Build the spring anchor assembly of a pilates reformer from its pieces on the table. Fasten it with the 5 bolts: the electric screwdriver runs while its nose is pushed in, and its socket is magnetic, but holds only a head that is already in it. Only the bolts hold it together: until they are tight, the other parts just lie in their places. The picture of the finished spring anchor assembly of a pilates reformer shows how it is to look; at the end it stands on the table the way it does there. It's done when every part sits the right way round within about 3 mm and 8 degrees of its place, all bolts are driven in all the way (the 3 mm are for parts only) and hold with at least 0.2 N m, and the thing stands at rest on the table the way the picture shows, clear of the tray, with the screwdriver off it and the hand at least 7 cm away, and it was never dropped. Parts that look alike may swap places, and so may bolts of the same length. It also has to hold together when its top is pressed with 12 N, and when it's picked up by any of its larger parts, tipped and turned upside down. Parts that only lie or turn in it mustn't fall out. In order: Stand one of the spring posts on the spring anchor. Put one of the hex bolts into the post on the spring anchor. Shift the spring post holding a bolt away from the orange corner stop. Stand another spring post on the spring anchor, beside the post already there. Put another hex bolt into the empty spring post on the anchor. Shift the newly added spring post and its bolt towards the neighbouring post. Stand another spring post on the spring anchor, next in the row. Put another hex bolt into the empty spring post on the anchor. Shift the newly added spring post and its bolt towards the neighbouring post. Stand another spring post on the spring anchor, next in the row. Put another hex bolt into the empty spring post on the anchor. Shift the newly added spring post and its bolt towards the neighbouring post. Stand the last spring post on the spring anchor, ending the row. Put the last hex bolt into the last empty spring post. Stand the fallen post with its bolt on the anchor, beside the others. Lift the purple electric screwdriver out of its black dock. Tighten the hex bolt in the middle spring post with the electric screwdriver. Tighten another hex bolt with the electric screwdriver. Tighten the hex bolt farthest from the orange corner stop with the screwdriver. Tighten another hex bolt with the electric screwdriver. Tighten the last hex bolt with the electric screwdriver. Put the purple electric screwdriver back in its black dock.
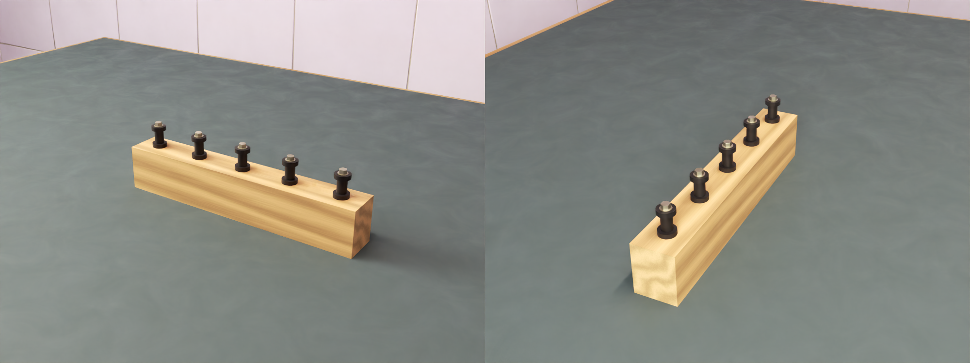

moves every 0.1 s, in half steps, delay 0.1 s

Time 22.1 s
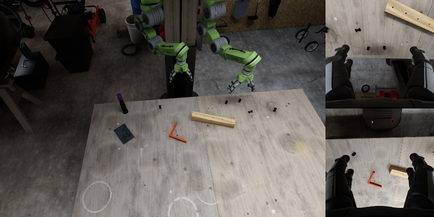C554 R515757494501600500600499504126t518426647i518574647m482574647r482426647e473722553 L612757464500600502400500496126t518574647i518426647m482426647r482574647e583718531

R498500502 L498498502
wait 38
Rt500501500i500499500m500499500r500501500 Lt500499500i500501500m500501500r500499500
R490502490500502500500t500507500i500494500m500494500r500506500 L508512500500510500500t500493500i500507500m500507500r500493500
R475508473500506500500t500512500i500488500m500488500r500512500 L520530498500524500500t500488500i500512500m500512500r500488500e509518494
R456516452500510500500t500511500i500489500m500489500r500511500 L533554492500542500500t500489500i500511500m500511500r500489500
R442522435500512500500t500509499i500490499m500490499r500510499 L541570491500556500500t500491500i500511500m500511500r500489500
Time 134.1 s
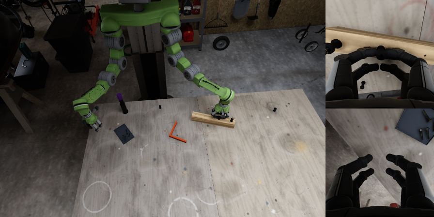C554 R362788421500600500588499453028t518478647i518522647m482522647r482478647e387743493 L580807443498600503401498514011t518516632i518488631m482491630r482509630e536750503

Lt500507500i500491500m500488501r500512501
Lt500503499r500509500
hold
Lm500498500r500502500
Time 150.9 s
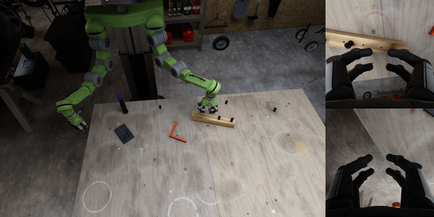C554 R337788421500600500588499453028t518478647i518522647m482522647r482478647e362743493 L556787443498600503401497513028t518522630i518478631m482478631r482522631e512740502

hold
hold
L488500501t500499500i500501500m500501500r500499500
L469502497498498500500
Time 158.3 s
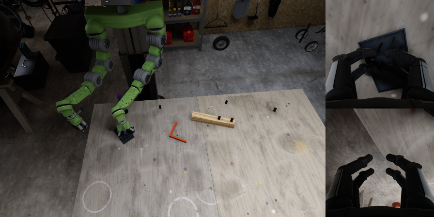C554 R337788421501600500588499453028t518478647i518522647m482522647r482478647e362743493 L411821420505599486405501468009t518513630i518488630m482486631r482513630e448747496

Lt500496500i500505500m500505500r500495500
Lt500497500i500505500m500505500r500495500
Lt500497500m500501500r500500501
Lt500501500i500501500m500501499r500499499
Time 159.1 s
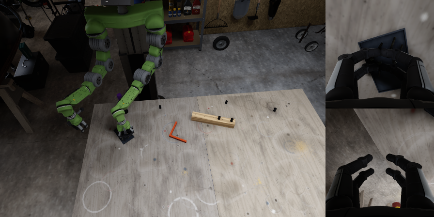C554 R337788421501600500588499453028t518478647i518522647m482522647r482478647e362743493 L411821420505599486405501468000t518508630i518495630m482492631r482508630e448747496

Li500504498
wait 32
L502494502
L503484503
L508474500500502502500
L517466494501502504500
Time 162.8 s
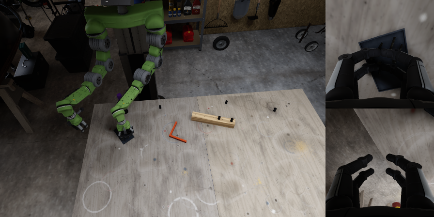C554 R337788421501600500588499453028t518478647i518522647m482522647r482478647e362743493 L411819420505599486405501468000t518508630i518495630m482493630r482508630e448746497

L532464487502502508500
L548470479503504512500
L565476471503506514500
L580478465504506516500
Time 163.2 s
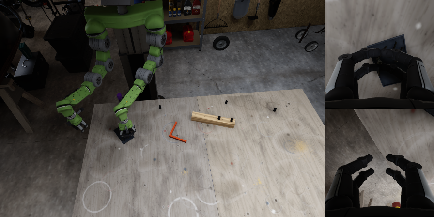C554 R337788421501600500588499453028t518478647i518522647m482522647r482478647e362743493 L417813417500599487405496470000t518508630i518495630m482493630r482508630e453745496

L590476461502508518500
L598476461499508521500
L602476462495510522500e561508488
L605476468491508523500
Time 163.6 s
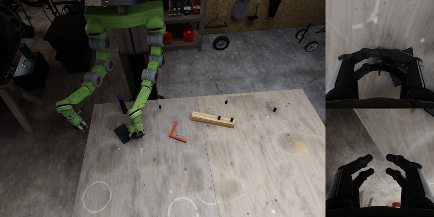C554 R337788421501600500588499453028t518478647i518522647m482522647r482478647e362743493 L434808410487598489405484475000t518508630i518495630m482493630r482508630e463744493

L607478474488508521500
L607478476484508520500
L608482480481508517500
L609480483481506515500
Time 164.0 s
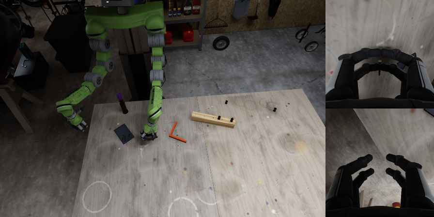C554 R337788421501600500588499453028t518478647i518522647m482522647r482478647e362743493 L455804403471594482407468483000t518508630i518495630m482493630r482508630e476746493

L610478487478506513500
L613482491476504512500
L612484497474504510500
L610482504471504509500
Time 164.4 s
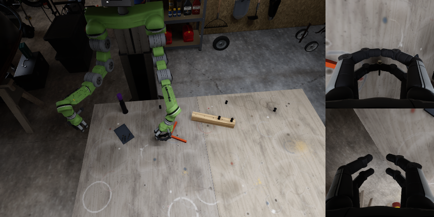C554 R337788421501600500588499453028t518478647i518522647m482522647r482478647e362743493 L477799400461587470410457493000t518508630i518495630m482493631r482508630e487748496

L609480508471502507500
L610484514470500503500e543524527
Re500496498 L609484518469500501500
L608486525469500499500
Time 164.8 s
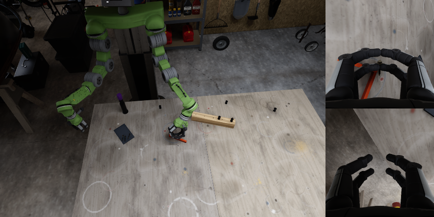C554 R337788421501600500588499453028t518478647i518522647m482522647r482478647e362743493 L499795400456577454412452504000t518508630i518495630m482493631r482508630e497751501

L607482529469498497500
L606486533468498495500
L605482538467496491500
L602482544467496489500
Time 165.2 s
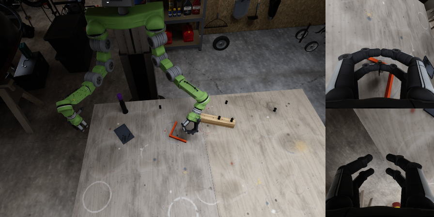C554 R337787421501600500588499453028t518478647i518522647m482522647r482478647e362743493 L522792405457566438411456514000t518508630i518495630m482493631r482508630e504755508

L598480552469494489500
L596482554468494487500
L593484557468492485500
L589484560469492482500
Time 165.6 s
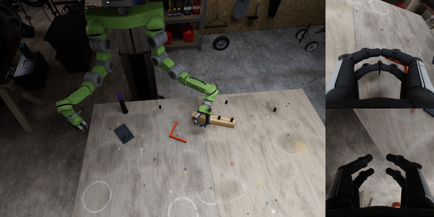C554 R337787421501600500588499453028t518478647i518522647m482522647r482478647e362743493 L543788415465553423408467519000t518508630i518495630m482493631r482508630e509759516

L586484562471490480500
L583482567471490480500
L577484569473490480500
L571488568475490479500
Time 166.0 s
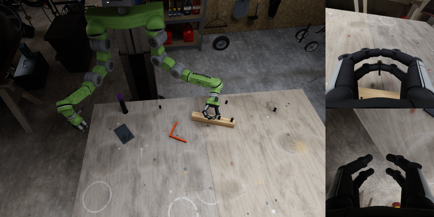C554 R337787421501600500588499453028t518478647i518522647m482522647r482478647e362743493 L561785427476539411403484519000t518508630i518495630m482493631r482508630e512763524

L556498555480492482500
L535514535487494489500
L518518514
L505512505
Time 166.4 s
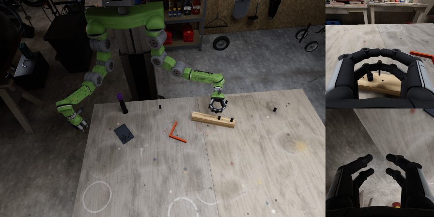C554 R338787421500600500588499453028t518478647i518522647m482522647r482478647e362743493 L573785438485528405401498515000t518508630i518495630m482493631r482508630e514765529

hold
hold
hold
hold
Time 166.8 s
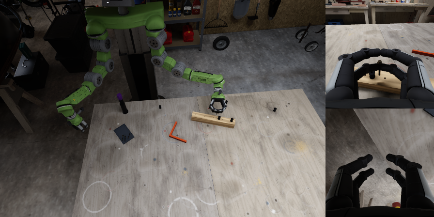C554 R338787421500600500588499453028t518478647i518522647m482522647r482478647e362743493 L574786438486528405401499514000t518508630i518495630m482493631r482508630e514766529

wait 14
L500498502
L509498496
L521498491
L524500488
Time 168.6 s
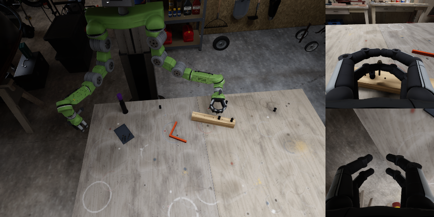C554 R337787421500600500588499453028t518478647i518522647m482522647r482478647e362743493 L574786438486528405401499514000t518508630i518495630m482493631r482508630e515765529

L521502491
L513504493
L505504495
L500502498
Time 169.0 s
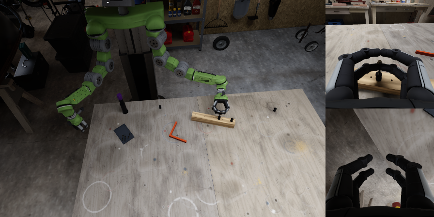C554 R338787421500600500588499453028t518478647i518522647m482522647r482478647e362743493 L579787436485528405401498515000t518508630i518495630m482493631r482508630e519764527

L498500500
hold
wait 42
L498500502
L498500500
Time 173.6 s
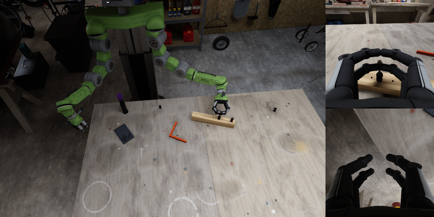C554 R338787421500600500588499453028t518478647i518522647m482522647r482478647e362743493 L579788435486528405401499514000t518508630i518495630m482493631r482508630e520764526

L500502500
L500502498
L498502498
L498502498
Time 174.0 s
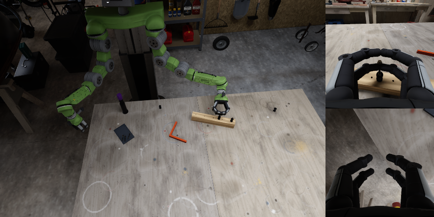C554 R338787421500600500588499453028t518478647i518522647m482522647r482478647e362743493 L579789435486528405401498514000t518508630i518495630m482493631r482508630e520764526

L498502500
L498500500
L498500502
hold
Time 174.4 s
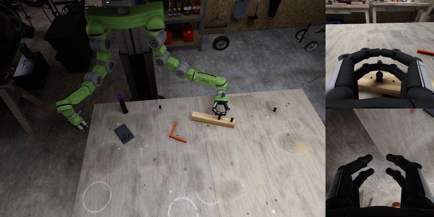C554 R338787421500600500588499453028t518478647i518522647m482522647r482478647e362743493 L579789434486528405401499514000t518508630i518495630m482493631r482508630e520764526

L498500502
hold
hold
hold
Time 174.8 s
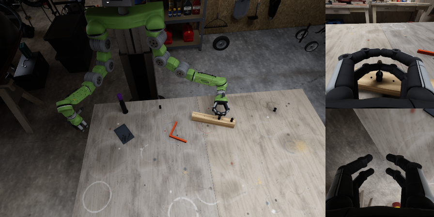C554 R338787421500600500588499453028t518478647i518522647m482522647r482478647e362743493 L579790434486528405401499514000t518508630i518495630m482493631r482508630e520764526

hold
hold
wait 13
L499500504494500499500
L500500508486500501500
